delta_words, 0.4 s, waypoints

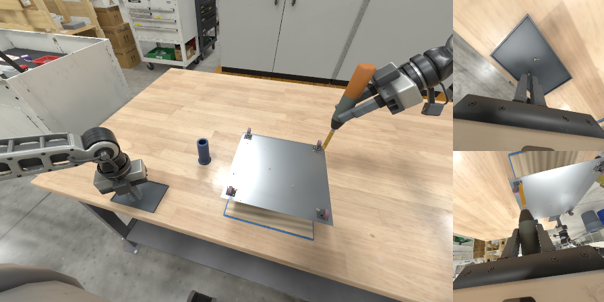R 283 254 378, -66 73 16, -23 0 -97, 34. L -268 482 283, 0 100 0, 94 0 35, 8. Base. Head 16 46. Camera 510, 0 72 70, 100 0 0

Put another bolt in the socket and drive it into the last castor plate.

R left 2 down 4 near 1 tipaway 0 close 34 L up 1 open 1 B500500500 E501500
